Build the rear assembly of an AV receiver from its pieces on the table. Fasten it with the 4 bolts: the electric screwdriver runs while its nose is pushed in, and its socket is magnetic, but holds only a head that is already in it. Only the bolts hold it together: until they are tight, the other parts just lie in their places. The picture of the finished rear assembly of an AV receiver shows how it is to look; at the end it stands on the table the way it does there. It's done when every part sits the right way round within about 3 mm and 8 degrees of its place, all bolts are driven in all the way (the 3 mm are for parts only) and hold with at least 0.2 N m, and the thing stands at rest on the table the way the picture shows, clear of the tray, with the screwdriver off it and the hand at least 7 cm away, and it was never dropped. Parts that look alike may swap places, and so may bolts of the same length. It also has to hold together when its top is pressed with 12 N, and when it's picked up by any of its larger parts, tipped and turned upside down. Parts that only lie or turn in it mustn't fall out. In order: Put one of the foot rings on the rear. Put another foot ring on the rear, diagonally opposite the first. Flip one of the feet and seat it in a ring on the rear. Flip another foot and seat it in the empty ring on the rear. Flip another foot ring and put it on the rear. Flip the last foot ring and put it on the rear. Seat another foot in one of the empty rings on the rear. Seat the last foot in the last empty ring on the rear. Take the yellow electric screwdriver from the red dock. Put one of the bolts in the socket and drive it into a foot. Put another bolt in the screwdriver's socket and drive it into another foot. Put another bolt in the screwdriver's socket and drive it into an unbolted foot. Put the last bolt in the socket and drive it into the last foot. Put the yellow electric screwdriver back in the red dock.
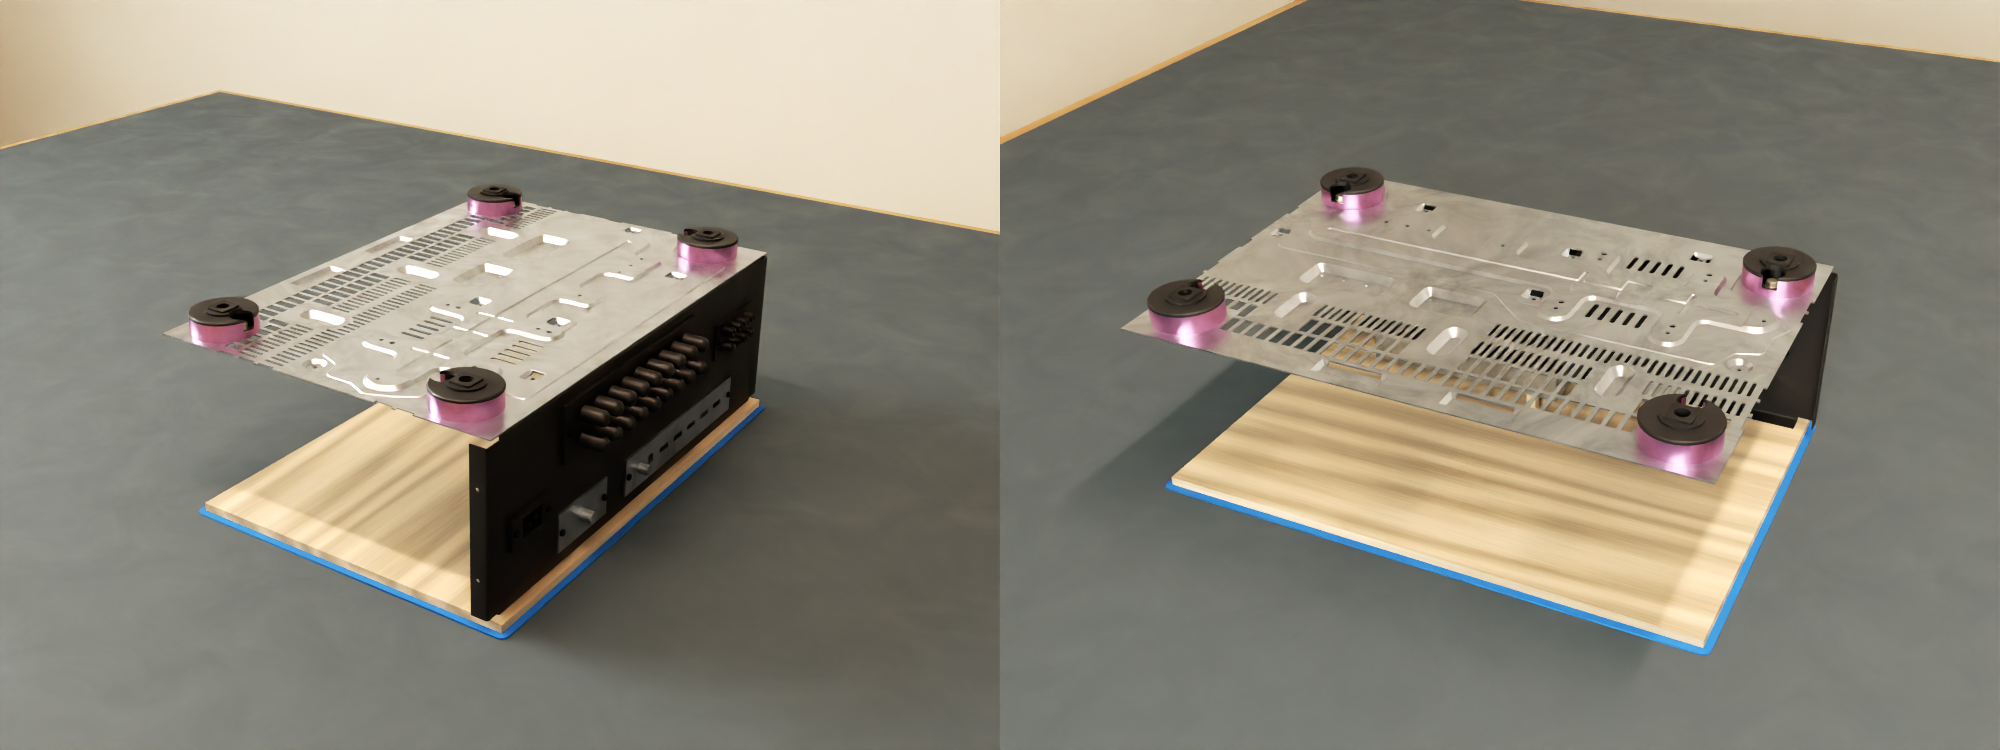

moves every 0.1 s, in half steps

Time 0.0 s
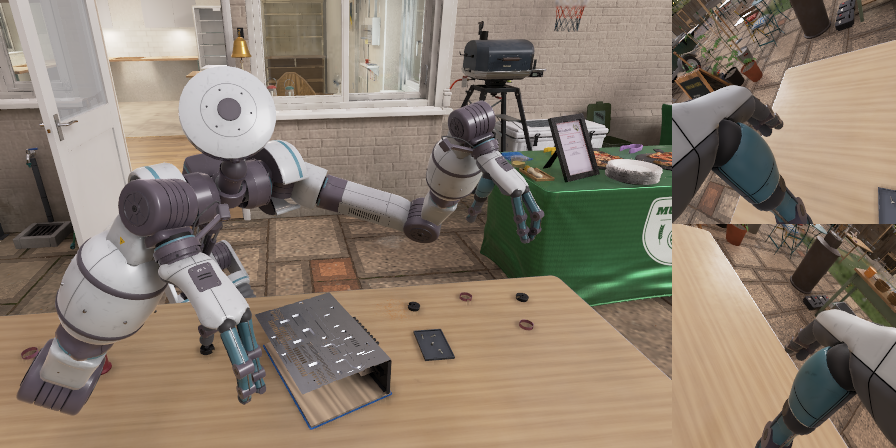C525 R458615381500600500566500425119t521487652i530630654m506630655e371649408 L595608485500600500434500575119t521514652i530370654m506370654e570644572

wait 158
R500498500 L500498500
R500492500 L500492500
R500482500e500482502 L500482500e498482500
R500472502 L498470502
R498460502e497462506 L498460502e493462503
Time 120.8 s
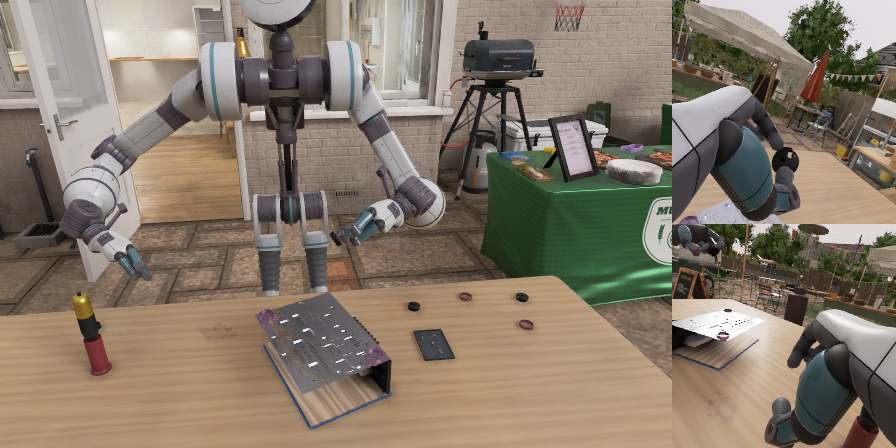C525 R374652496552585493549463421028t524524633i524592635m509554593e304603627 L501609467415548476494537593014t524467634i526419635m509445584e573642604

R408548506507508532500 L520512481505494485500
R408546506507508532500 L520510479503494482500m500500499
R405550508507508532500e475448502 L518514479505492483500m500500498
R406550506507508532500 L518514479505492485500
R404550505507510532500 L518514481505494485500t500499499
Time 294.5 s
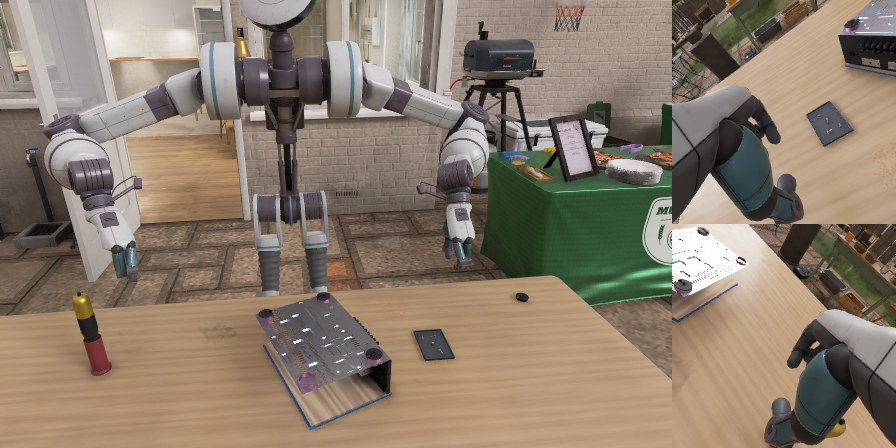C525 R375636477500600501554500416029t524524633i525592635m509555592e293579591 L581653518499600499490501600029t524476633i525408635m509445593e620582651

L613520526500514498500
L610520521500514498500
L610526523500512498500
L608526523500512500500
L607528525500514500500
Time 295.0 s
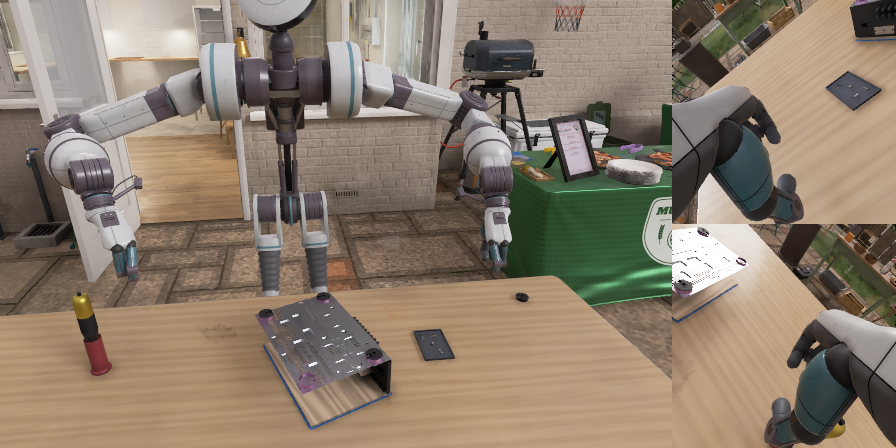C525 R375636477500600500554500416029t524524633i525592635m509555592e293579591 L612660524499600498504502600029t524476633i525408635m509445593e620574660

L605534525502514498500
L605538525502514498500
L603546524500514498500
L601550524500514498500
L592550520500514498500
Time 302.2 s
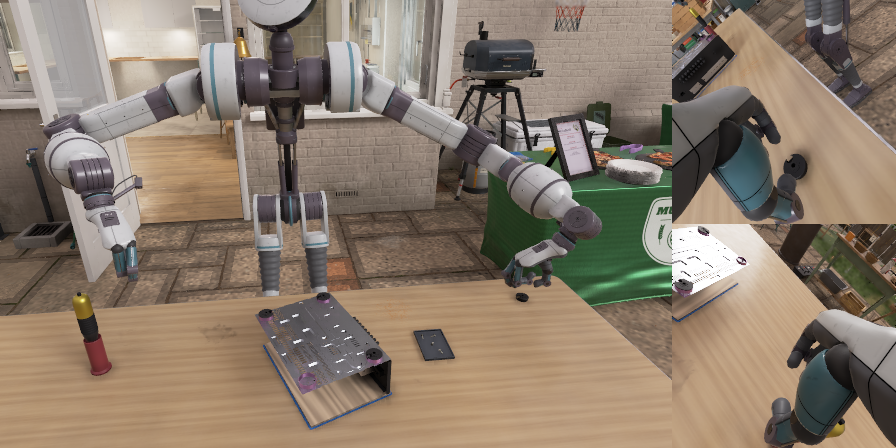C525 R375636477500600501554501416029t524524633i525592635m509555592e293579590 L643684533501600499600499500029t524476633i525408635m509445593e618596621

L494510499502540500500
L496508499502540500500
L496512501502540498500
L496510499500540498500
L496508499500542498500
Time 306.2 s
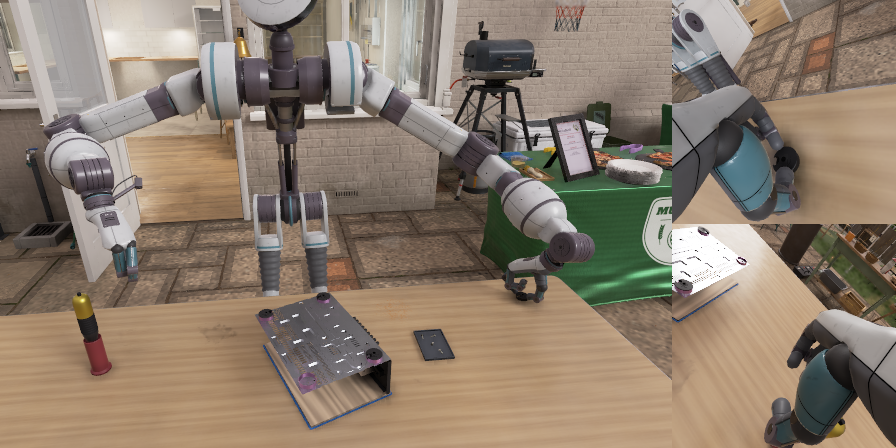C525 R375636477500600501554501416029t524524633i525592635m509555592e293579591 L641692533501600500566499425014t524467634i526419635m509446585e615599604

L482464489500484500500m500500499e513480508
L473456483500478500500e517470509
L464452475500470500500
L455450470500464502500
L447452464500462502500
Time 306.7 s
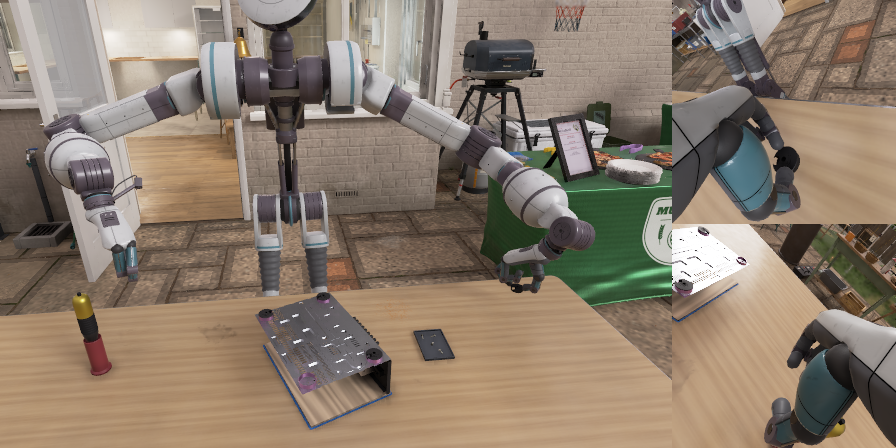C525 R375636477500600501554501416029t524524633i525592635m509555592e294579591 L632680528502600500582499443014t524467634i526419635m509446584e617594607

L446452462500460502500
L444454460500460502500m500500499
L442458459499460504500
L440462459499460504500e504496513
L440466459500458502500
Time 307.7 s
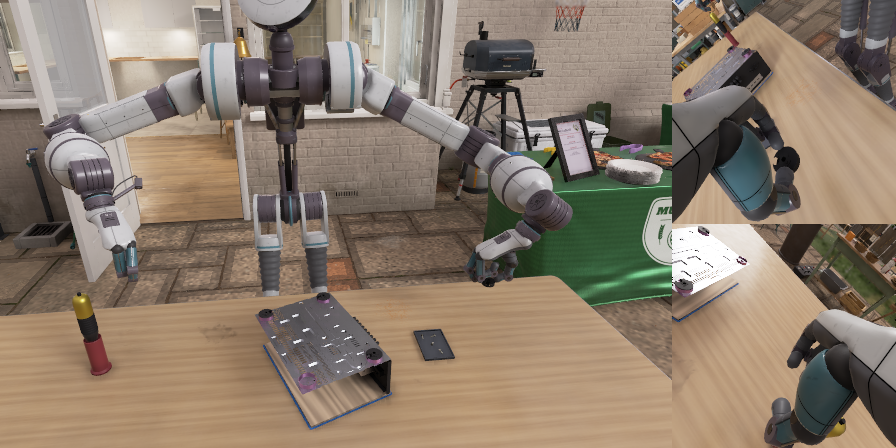C525 R375636478500600501554501416029t524524633i525592635m509555592e293579591 L604662508501600501600499505014t524467634i526419635m509446584e618595612

L439474455498460502500
L439478457498458502500t500497499i500505499
L437478454498458502500t500496498
L435480454498460502500m500499498
L435484454498460502500i501505498m500499497
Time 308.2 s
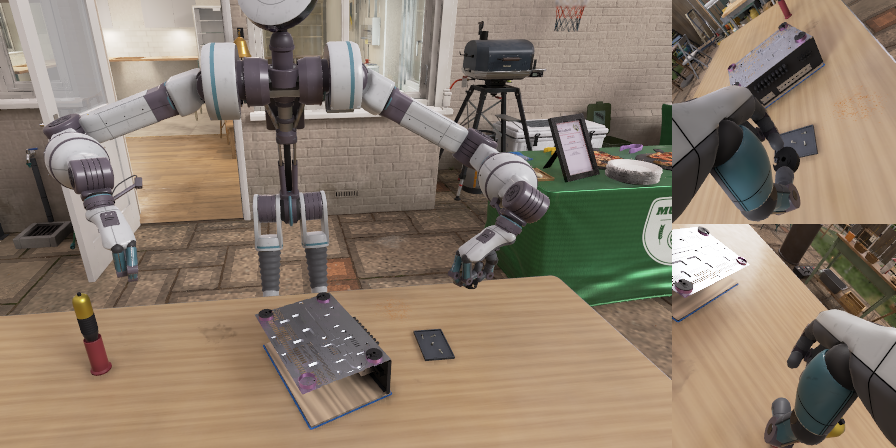C525 R375636477500600501554501416029t524524633i525592635m509555592e293579590 L586656495501600501591499542014t524467633i526419636m509445582e617598613

L433486452498460502500t500497499i501504498
L433488454498460500500t500498499m500500499
L433488454498460500500m500500501
L433488454498460500500t500499499i500503499m500500503
L431490453498460502500m500501503
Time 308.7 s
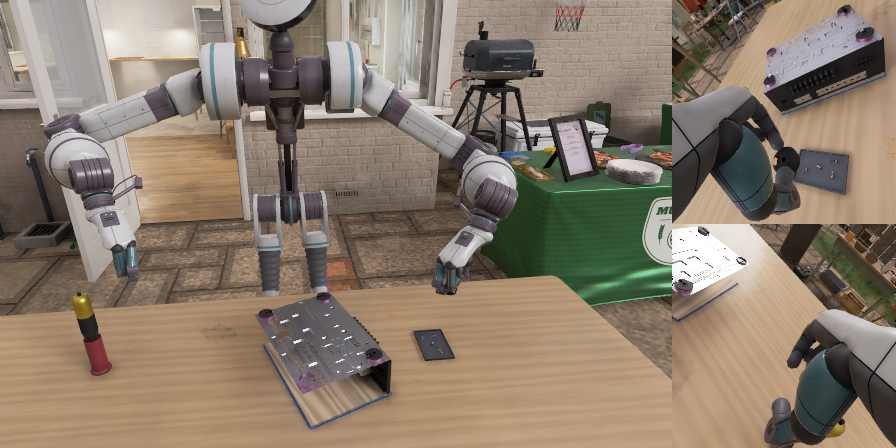C525 R375636477500600501554501416029t524524633i525592635m509555592e293579590 L570653484501600501571499570015t525467634i526419636m509445583e614602609

L431492453498460502500m500501503
L433492452496460499500
L433490452496460499500m500500502
L431492451498460500500
L431492451498460500500
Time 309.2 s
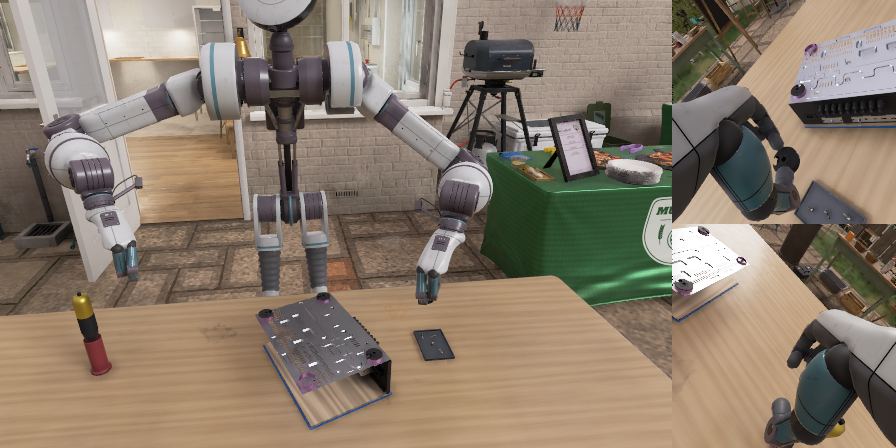C525 R375635477500600501554501416029t524524633i525592635m509555592e293579590 L553651472499600500543500590014t525467633i526419636m509446586e606612601

L431496453498460498500
L431496453498460498500m500500501
L429498453498460500500
L429498451498460500500
L431500451498460498500
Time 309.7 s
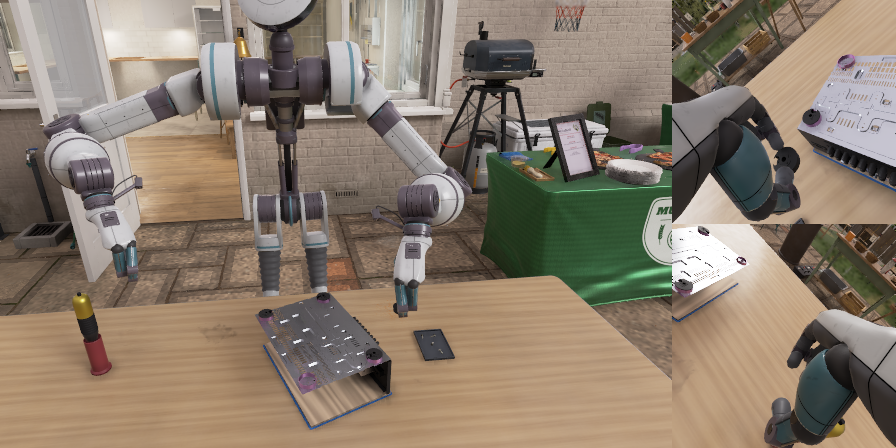C525 R375636477500600501554501416029t524524633i525592635m509555592e293579590 L538650462499600500513500599014t525467633i526419636m509446587e591624587

L431502451500460498500
L433502452500460498500
L431502451498460498500
L433504452499460496500
L431508453500460498500m500500501
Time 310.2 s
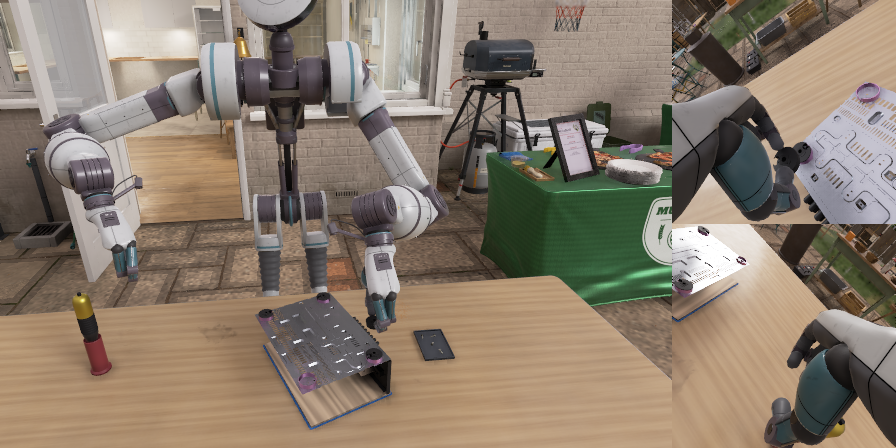C525 R375636477500600501554501416029t524524633i525592635m509555592e293579590 L520651448499600500476500597014t525467633i526419636m509446587e570633571

L431508453500460498500
L431508453498460498500
L431510453499460496500
L431512453500460498500
L431514453500460498500e409484437
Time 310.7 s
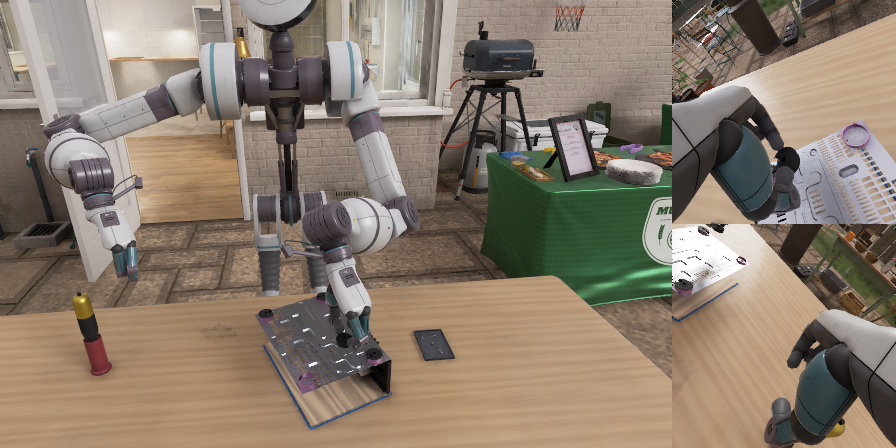C525 R375636477500600501554501416029t524524633i525592635m509555592e293579590 L505653438499600500447499585014t525467633i526419636m509446588e545635556

L433514454498460498500
L439514457499462496500e416476445
L443518464500466498500m500500501
L459512470500474498500
L471506481498484498500t499500500
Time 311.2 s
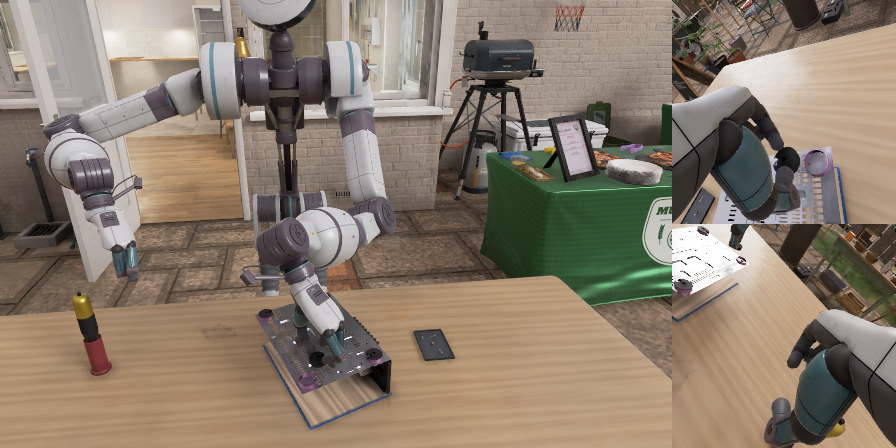C525 R375636477500600501554501416029t524524633i525592635m509555592e293579590 L490657428500600500423500564014t525467633i526419636m509446588e525630543

L485504491498492498500
hold
Li500502499
hold
L500500500m500500501
Lt500499499
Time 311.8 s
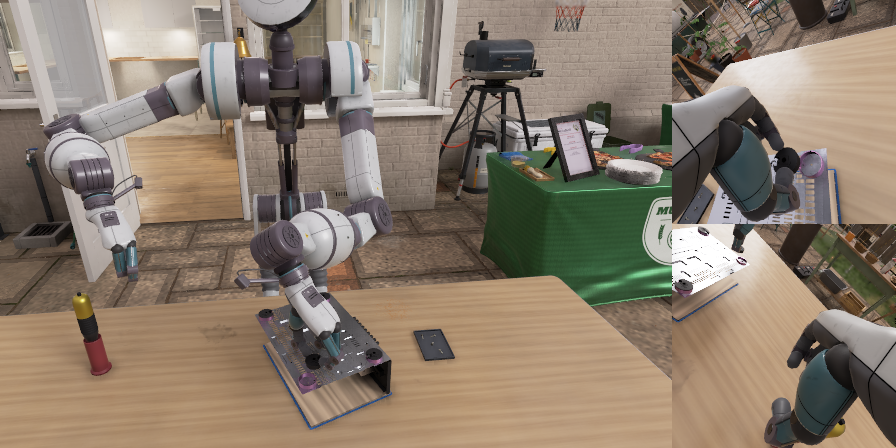C525 R375636477500600501554501416029t524524633i525592635m509555592e293579591 L489657427501600500422501562014t524467634i526420636m509446588e523629542

hold
hold
hold
Lm500500499
Lm500500498
hold
Lm500500498
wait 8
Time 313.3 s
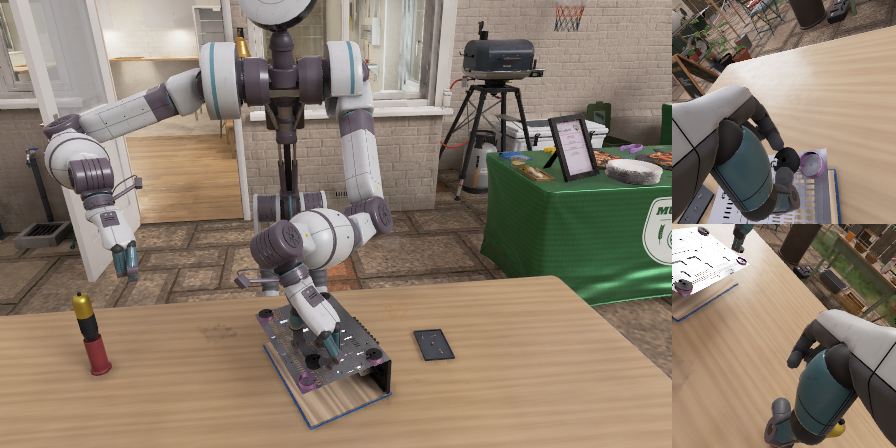C525 R375636477500600501554501416029t524524633i525592635m509555592e293579591 L489657427501600499422501562014t524467633i526420636m509446587e523629542

Lt501499499
hold
hold
Li501503498
L498500498
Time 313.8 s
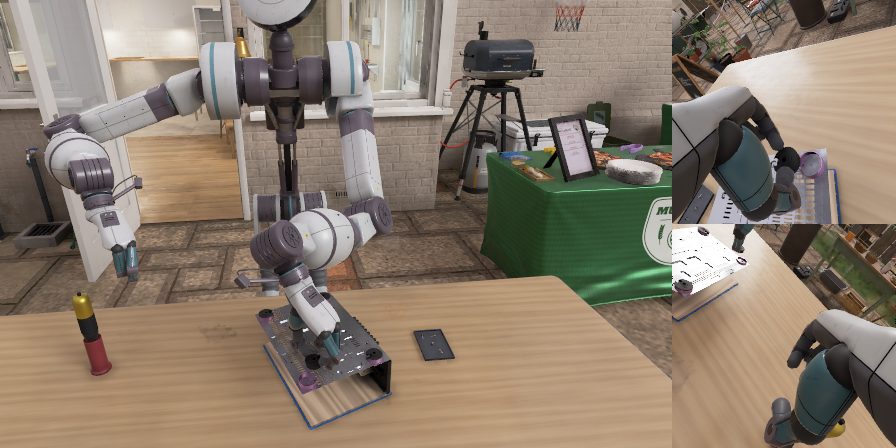C525 R375636477500600501554501416029t524524633i525592635m509555592e293579591 L489657427501600499422501562014t525467633i526420635m509446587e523629542

L497502495502500498500i500502499
L493506493505498497500
L492508488509498495500
L488512486510498492500
L488512486510498490500t499499500m500500501
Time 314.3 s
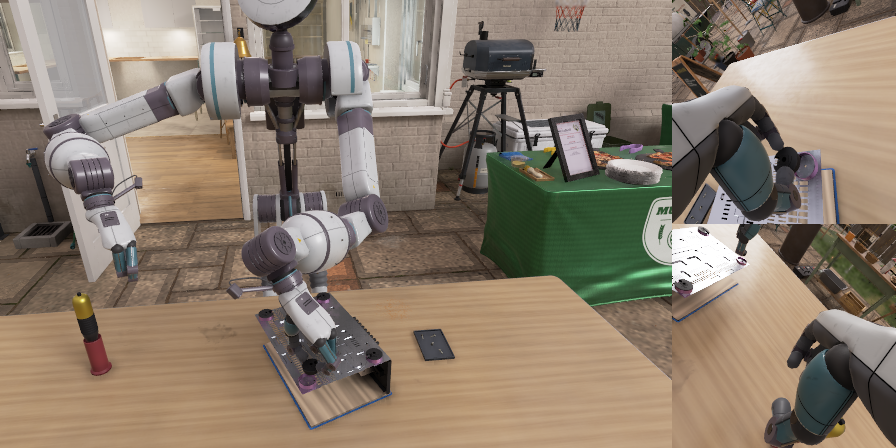C525 R375635477500600501554501416029t524524633i525592635m509555592e293579591 L487659425505600505421501561014t525467633i526420635m509446587e519626538

L490518490510498492500
L494516491509498494500
L495514493
L496512497503500496500
L498510498
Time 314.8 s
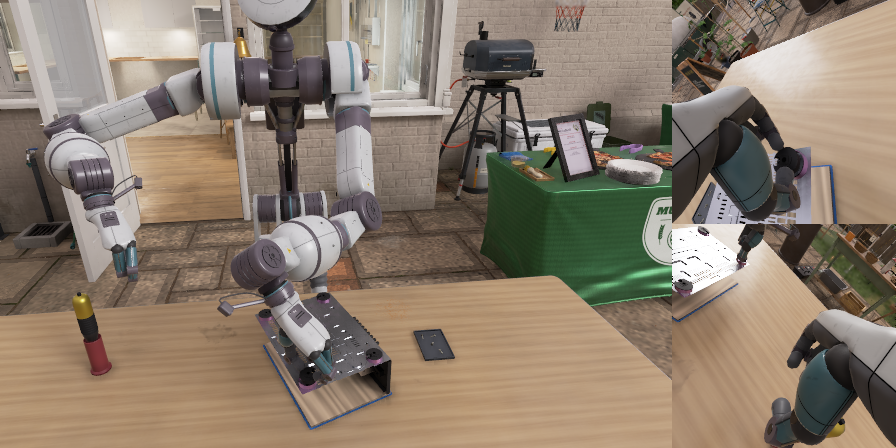C525 R375636477500600501554501416029t524524633i525592635m509555592e293579591 L486663423510599511420501560014t524467634i526420635m509446587e514623535

L496506497
L497504495
L496506497
L498504498498500502500
L500504500495500503500t500499499
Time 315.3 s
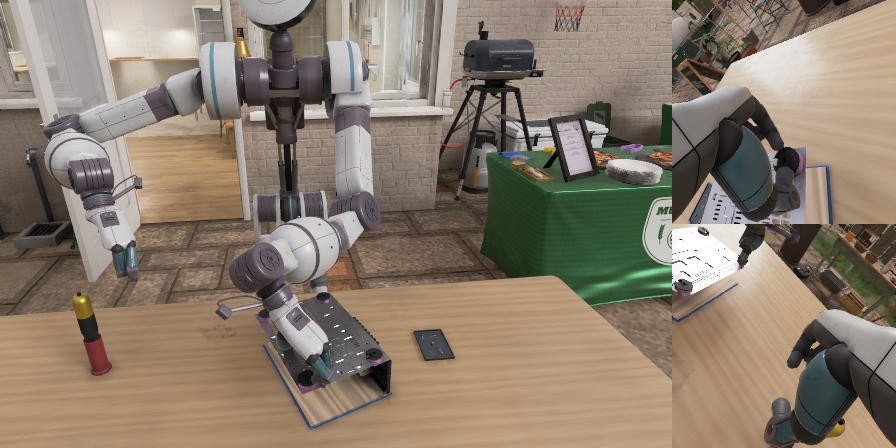C525 R375636477500600501554501416029t524524633i525592635m509555592e293579591 L485664422509599510420501560014t524467634i526420635m509446587e513623535

L502504500493500507500
L504506503490500508500
L503506505488500508500
L505504505488500508500
L504502503491500506500
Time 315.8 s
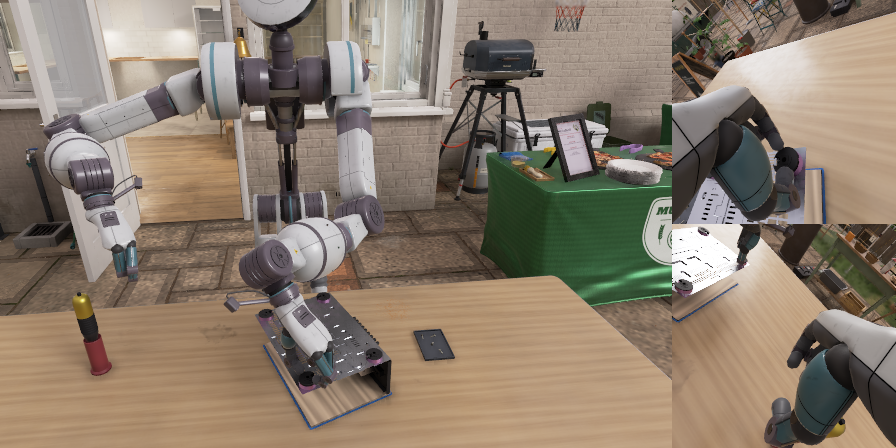C525 R375636477500600501554501416029t524524633i525592635m509555592e293579591 L486665423503600502420501560014t524467634i526419635m509446587e516627539

L502502500495500505500
L500502500
L500500500498500502500
Li500501500
L502500500500500500500t500501500i500499500
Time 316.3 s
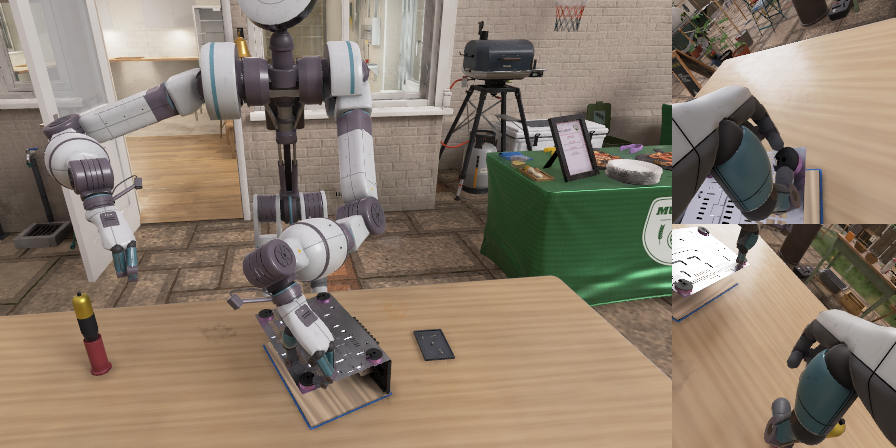C525 R375636477500600501554501416029t524524633i525592635m509555592e293579591 L486665423501600499420501560014t524467634i526419636m509446587e517629541

hold
Li500499500
Lt500502500i500498500
Lt500502500
Lt500506500i499494500
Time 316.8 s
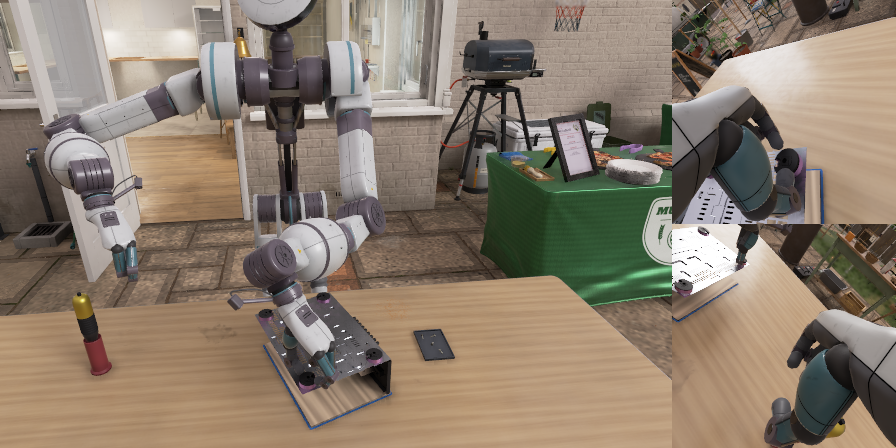C525 R375636477500600501554501416029t524524633i525592635m509555592e293579591 L486665423501600500420501560018t524470634i526417635m509446587e517629541

Lt500510502i499491500m500500503
Lt500510502m500500504
Lt499505500m500500504
Lt500498498
Lm500500502
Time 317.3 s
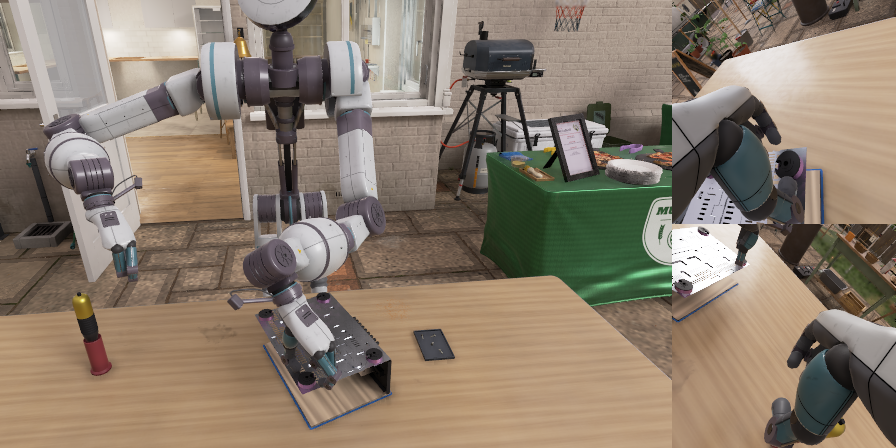C525 R375636477500600501554501416029t524524633i525592635m509555592e293579591 L486665423501600500420501560030t524478634i525408635m509446592e517629541

hold
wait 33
L498500500
hold
L496502501
L496504501
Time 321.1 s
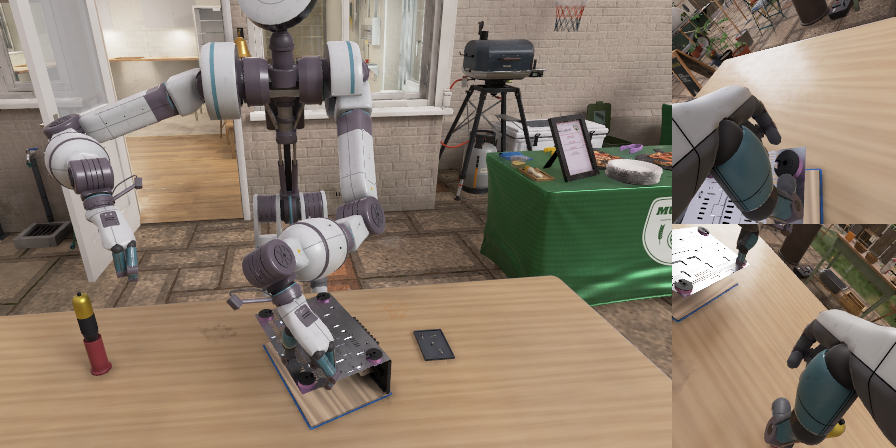C525 R375636477500600501554501416029t524524633i525592635m509555592e293579591 L485665423501600500420501560028t524476633i525408635m509446593e517628541

L494504501500500502500
L494504501e504498499
hold
hold
L500502500
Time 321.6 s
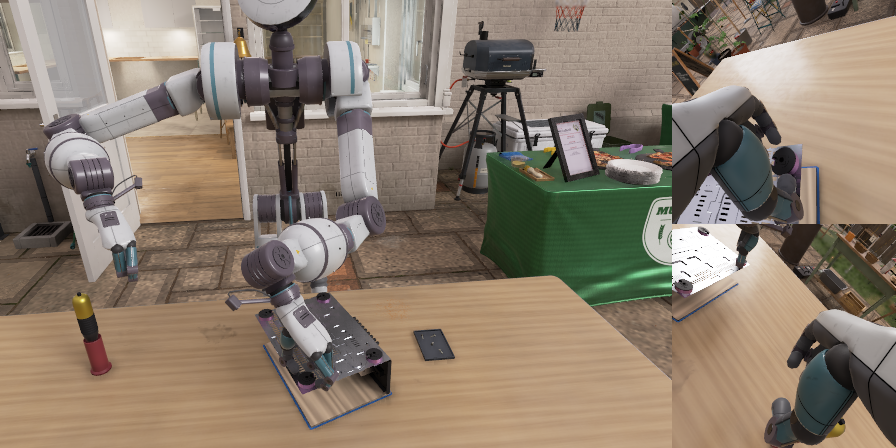C525 R375636477500600501554501416029t524524633i525592635m509555592e293579591 L484666423500600500420500560028t524476633i525408635m509446593e517628541

hold
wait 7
L500498500
hold
L498498500
hold
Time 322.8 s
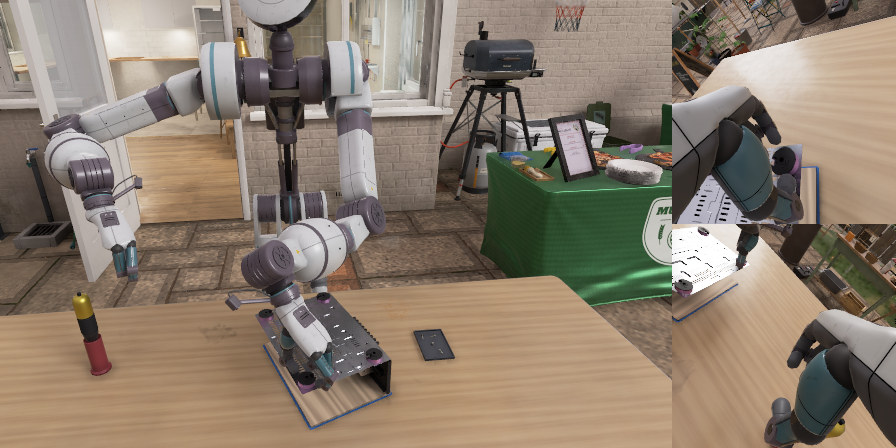C525 R375636477500600501554501416029t524524633i525592635m509555592e293579591 L484666423500600500420500560028t524476633i525408635m509446593e517628540

hold
hold
Lt500498500i500503500
Lt500494500i500505500
Lt500491500i500505500
Lt500495500i501505500
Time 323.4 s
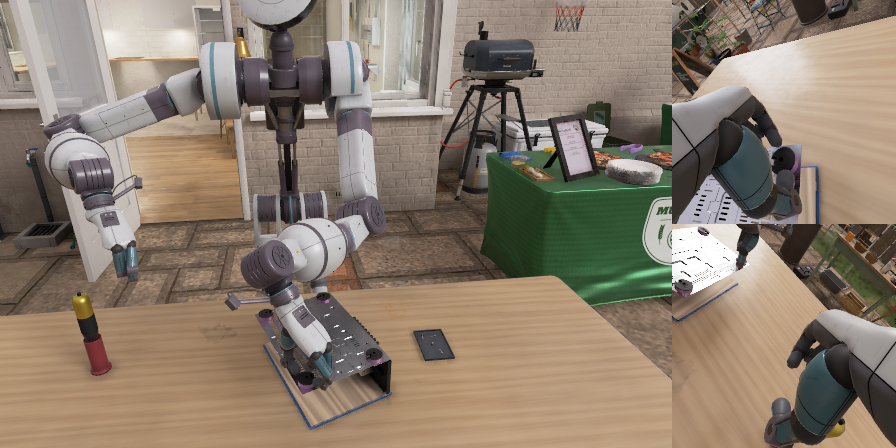C525 R375636477500600501554501416029t524524633i525592635m509555592e293579591 L484666423500600500420500560021t524471633i525413635m509446593e517628540

Li501505500
Li501505500
Lt500499500i500503500
Lt500497500
Lt500500499i500501499
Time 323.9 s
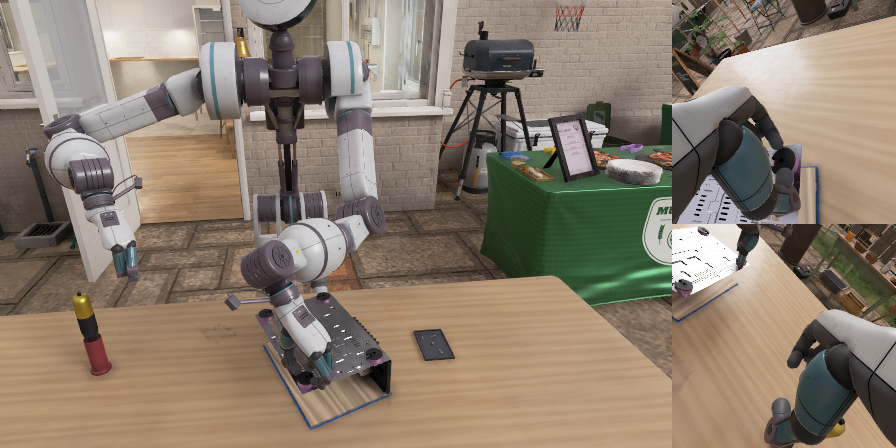C525 R375636477500600501554501416029t524524633i525592635m509555592e293579591 L484666423500600500420500560016t524468634i526418636m509446593e517628540

Lt501498499i501504498m500500498
Lt500495498i501507497m500501496
Lt500494498
Lt500493498i501508498m500500496
Li501508497m500500496
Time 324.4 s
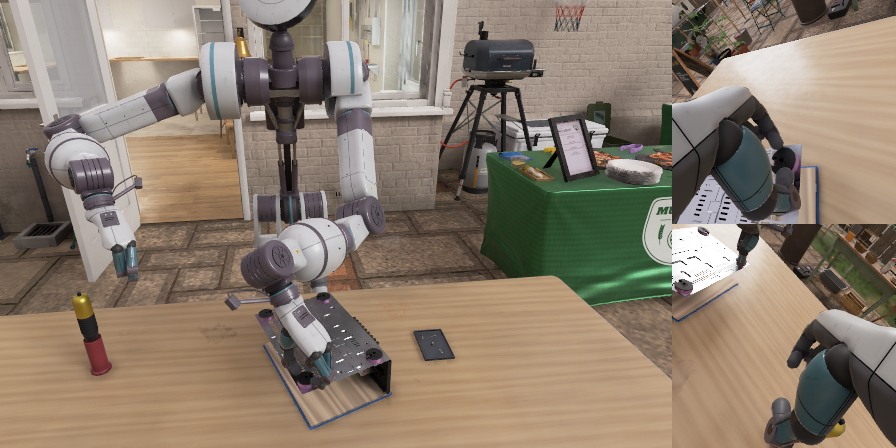C525 R375636477500600501554501416029t524524633i525592635m509555592e293579591 L484666423500600500420500560015t524468634i526418636m509446588e517628540

Lm500500496
Lt500494497m500500496
Li501507497m500500496
Lt500495498m500500496
Lm500500496
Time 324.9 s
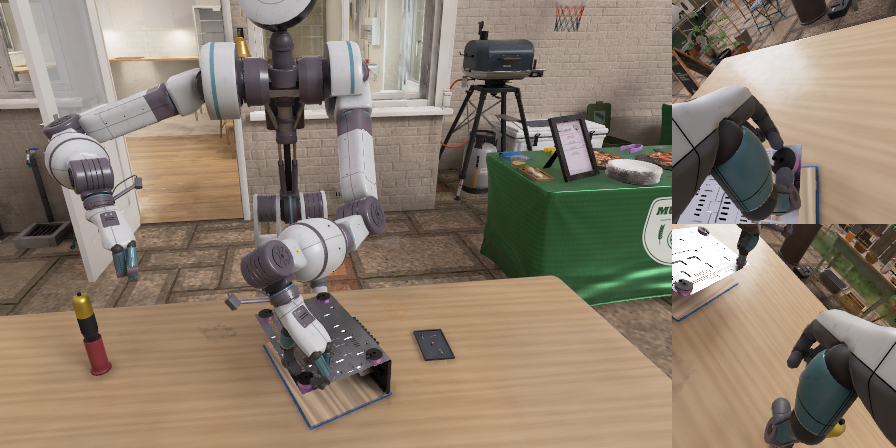C525 R375636477500600501554501416029t524524633i525592635m509555592e293579591 L484666423500600500420500560015t525468634i526418636m509446582e517628540

Lm500499497
hold
Lm500498499
hold
hold
Lt499496498i501506498
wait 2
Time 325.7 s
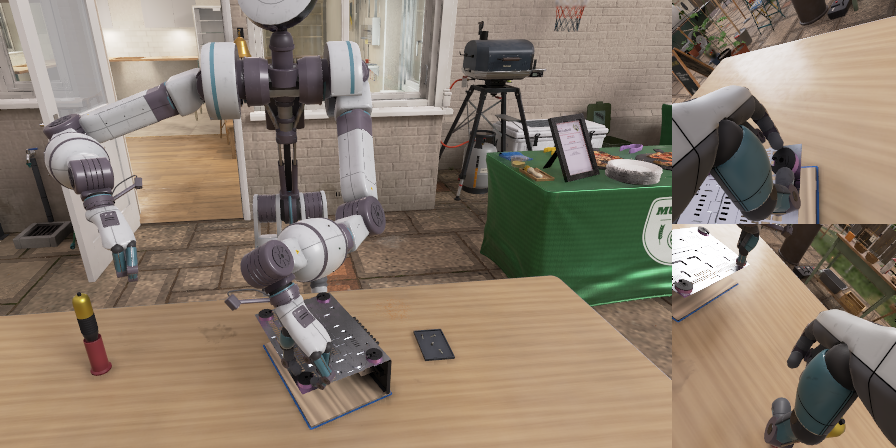C525 R375636477500600501554501416029t524524633i525592635m509555592e293579591 L484666423500600500420500560016t524468634i526418636m509444579e517628540

Lt500496498
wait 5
L500500500
L502498500
L502496498
hold
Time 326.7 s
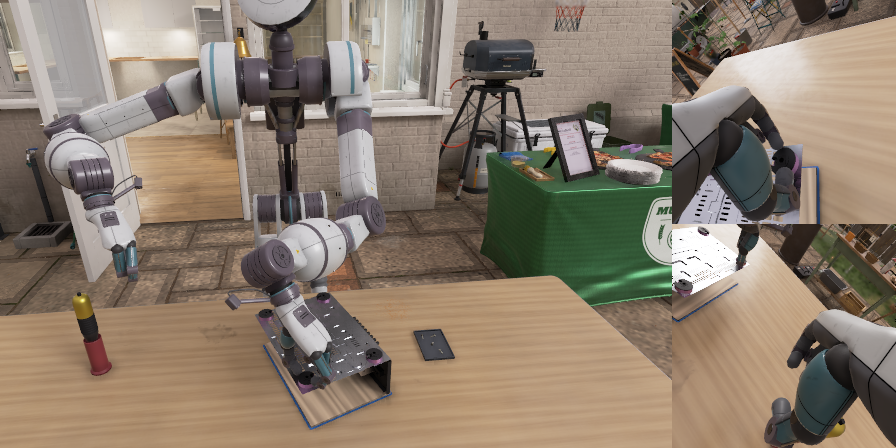C525 R375636477500600501554501416029t524524633i525592635m509555592e293579591 L484666423500600500420500560016t524468634i526418636m509444579e517628540

L503498496
hold
L502500498
hold
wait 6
Lt501497499i501505499
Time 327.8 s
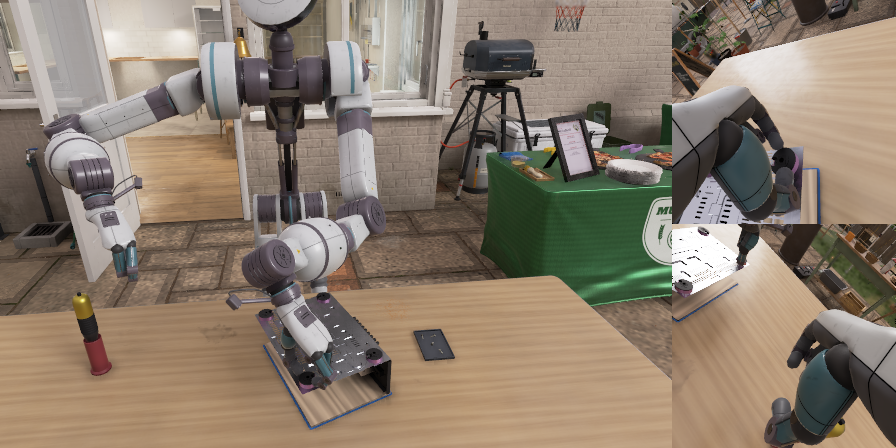C525 R375636477500600501554501416029t524524633i525592635m509555592e293579591 L485665423500600500420500560016t524468634i526418636m509444579e517628540

Lt500499500i500502500
Lt500501500i500499500
hold
Lt500501500i500498500
Lt500502500i500496500m500501503
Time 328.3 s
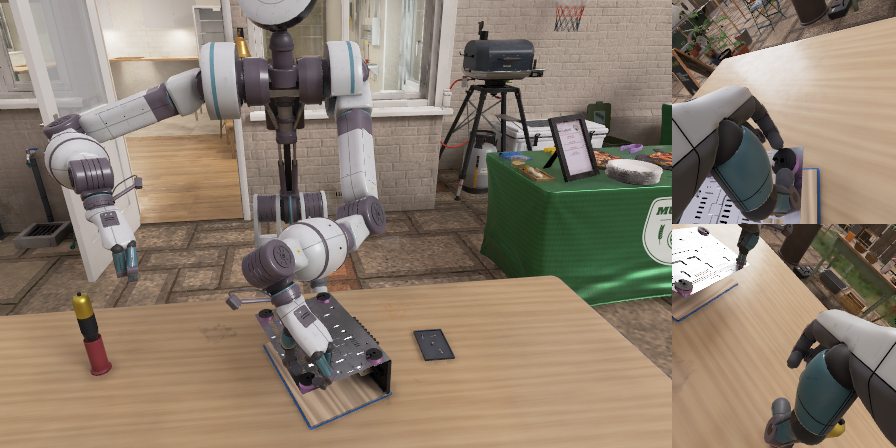C525 R375636477500600501554501416029t524524633i525592635m509555592e293579591 L485665423500600500420500560018t524469634i526417636m509444579e517628540

Lt500505499i499494499m500501506
Lt500508501i499492499m500500507
Lt500506500m500500508
Lt500502500m500500507
Lt500500499m500501506
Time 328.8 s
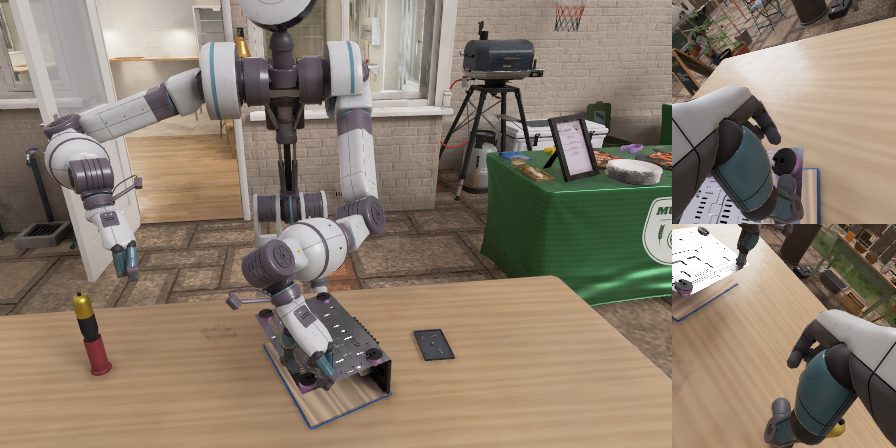C525 R375636477500600501554501416029t524524633i525592635m509555592e293579591 L485665423500600500420500560029t524476634i525408635m509445590e517628540

hold
hold
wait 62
R494498499500502500500 L502498500
R484494497500506500500 L502494498
R465490492500512500500 L502484500500502500500
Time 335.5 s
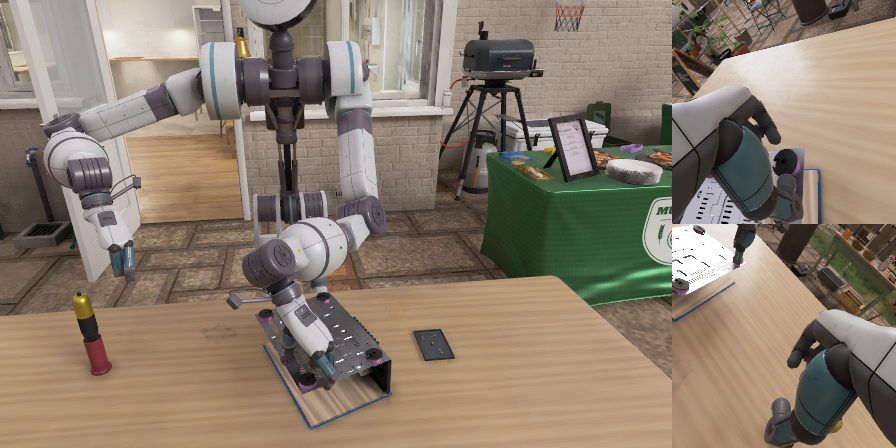C525 R373635477500600501552501414029t524524633i525592635m509555592e293578591 L485665422500600500420500560028t524476633i525408635m509446592e518628540

R446484486500520500500 L503472505
R426482483500526500500 L509458516500508500500
R412482482500530500500 L519450530500516500500
R402482479500534500500 L530444546500526500500
R400484478500536502500 L540442560500532500500
